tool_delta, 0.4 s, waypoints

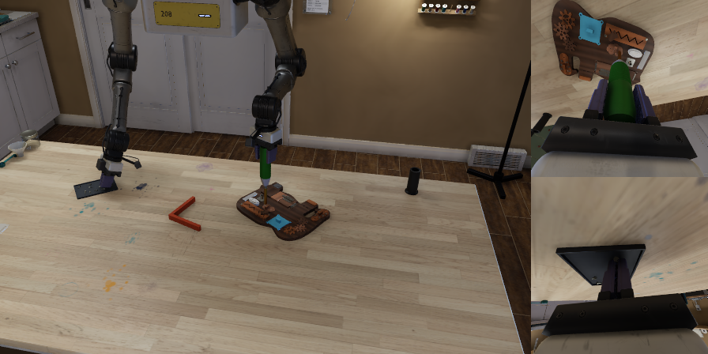R -605 998 1536, -33 91 -25, 60 0 -80, 2. L -3 802 1395, -1 100 -1, -77 0 64, 37. Base. Camera 1780, 0 53 85, 100 0 0

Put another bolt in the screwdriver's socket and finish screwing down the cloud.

R501500501500500500499 L501500500500500500463
